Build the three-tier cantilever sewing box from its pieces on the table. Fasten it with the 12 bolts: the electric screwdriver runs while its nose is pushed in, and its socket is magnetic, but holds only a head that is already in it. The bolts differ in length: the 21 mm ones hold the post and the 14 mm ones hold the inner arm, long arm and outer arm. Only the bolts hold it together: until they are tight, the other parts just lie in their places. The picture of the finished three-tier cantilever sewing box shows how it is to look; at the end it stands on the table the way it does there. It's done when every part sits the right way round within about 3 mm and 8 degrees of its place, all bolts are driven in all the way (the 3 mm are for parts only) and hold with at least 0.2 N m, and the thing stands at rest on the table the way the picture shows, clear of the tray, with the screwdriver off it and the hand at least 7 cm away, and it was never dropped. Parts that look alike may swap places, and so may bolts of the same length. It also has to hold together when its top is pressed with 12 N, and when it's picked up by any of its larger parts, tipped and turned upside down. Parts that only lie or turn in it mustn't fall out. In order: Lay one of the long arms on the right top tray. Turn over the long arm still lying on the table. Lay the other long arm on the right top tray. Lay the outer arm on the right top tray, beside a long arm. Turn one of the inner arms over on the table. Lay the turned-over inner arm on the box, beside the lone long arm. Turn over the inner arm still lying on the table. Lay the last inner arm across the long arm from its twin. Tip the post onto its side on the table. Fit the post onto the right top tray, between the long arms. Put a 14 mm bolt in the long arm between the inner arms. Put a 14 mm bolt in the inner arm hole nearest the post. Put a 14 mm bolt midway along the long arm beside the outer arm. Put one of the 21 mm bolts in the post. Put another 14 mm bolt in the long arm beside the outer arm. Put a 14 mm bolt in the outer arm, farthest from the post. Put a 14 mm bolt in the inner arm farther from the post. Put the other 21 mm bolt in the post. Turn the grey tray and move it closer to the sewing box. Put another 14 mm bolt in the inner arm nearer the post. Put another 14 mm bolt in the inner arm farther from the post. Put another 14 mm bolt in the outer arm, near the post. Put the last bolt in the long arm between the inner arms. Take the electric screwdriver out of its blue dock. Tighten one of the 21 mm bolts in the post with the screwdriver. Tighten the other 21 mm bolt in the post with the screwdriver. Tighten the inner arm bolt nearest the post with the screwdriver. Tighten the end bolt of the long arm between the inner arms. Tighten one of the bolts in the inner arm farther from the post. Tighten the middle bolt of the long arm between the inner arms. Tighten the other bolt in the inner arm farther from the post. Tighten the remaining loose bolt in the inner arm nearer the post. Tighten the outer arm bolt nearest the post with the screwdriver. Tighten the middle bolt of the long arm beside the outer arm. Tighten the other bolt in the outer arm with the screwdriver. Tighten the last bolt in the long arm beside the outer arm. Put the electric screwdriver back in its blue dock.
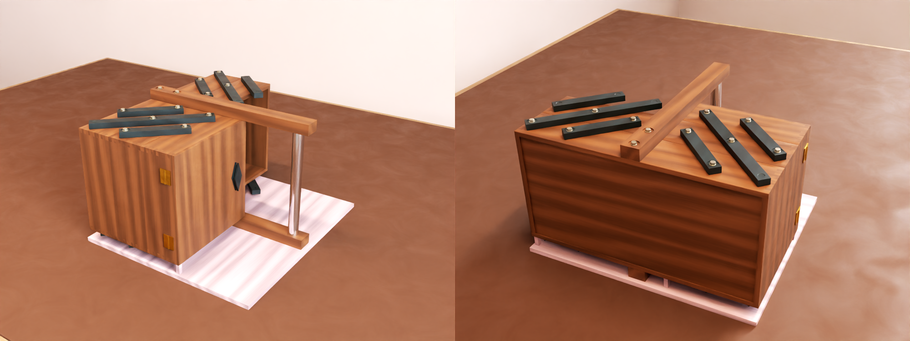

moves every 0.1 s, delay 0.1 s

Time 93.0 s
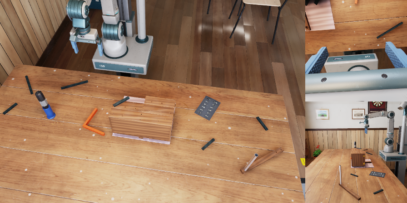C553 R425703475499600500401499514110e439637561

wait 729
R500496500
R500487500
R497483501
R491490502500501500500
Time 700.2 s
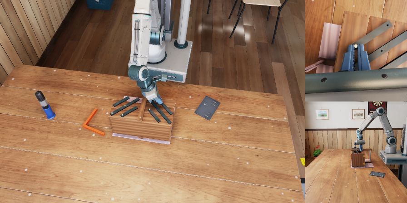C553 R510747437543590502511496401006e493632498

hold
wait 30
R500500500500500500514
R500500500500500500507
hold
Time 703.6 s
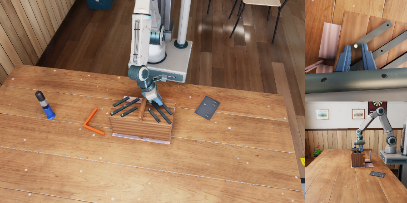C553 R510747437543590502511496401020e493632498

hold
hold
hold
R500494500
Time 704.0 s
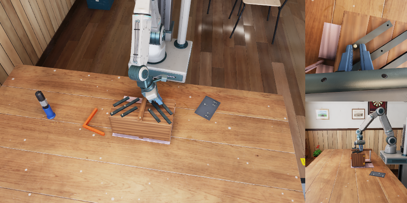C553 R510747437543590502511496401013e493632498

R500484501
R504474500501501502500
R511469498504502505500
R523474495507504508500
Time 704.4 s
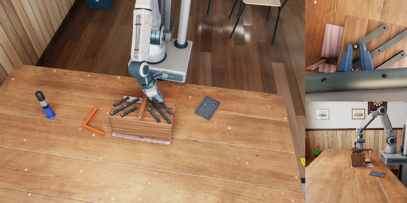C553 R512738437541591503510499400013e495630504

R536487494509506512500
R545501495510507516500
R549512497511508518500
R549518500511509518500
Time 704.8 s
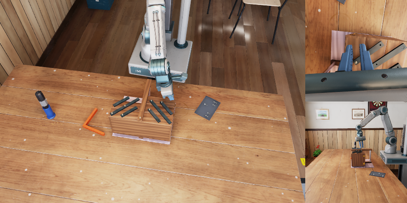C553 R528737435522597512499513401013e503631500

R548522502510509518500
R547523505509509518500
R546525506508509519500
R545525509508509519500
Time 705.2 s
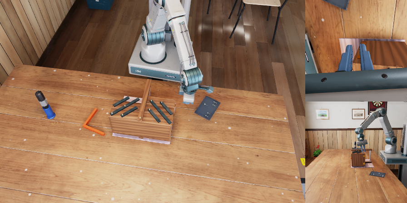C553 R545745437502597522485522404013e514636491

R545526511507509519500
R543526514507509520500e551533482
R541526516506508520500
R541527518506508520500
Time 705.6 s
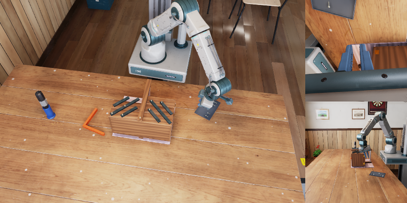C553 R563755442478592533466525409013e533648482

R540527518505508520500
R539528520505507521497
R538527522504507521500
R536528524503507521500
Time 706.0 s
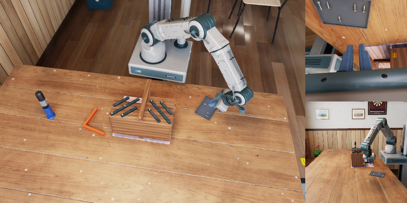C553 R579766450457580542451518415009e553665478

R535528525503506520500
R532528525503505519500
R528525524502504517500
R522523521501503513500
